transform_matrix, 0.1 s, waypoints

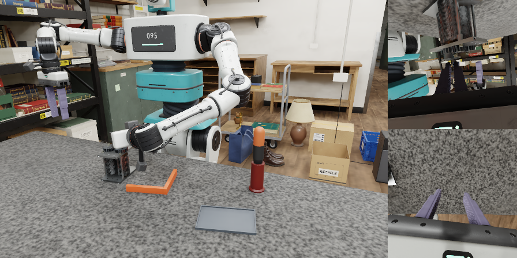R 391 -290 178, 0 0 -100, -11 -99 0, 60. L 401 16 142, -48 -84 -25, 87 -50 0, 8. Base. Camera 1063 647 451, -84 -44 -32, -45 89 -3
right matrix: 0.994 -0.111 0.001 0.391 -0.111 -0.994 -0.003 -0.290 0.001 0.003 -1.000 0.178; gripper: 0.060
left matrix: 0.124 0.868 -0.481 0.401 0.212 -0.496 -0.842 0.016 -0.969 0.002 -0.245 0.142; gripper: 0.008
base: 0.000 0.000 0.000

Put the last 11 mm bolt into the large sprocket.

right matrix: 0.993 -0.117 0.002 0.391 -0.117 -0.993 0.007 -0.290 0.001 -0.007 -1.000 0.177
left matrix: 0.125 0.869 -0.478 0.401 0.215 -0.494 -0.842 0.017 -0.969 0.002 -0.248 0.140; gripper: 0.000
base: 0.000 0.000 -0.001
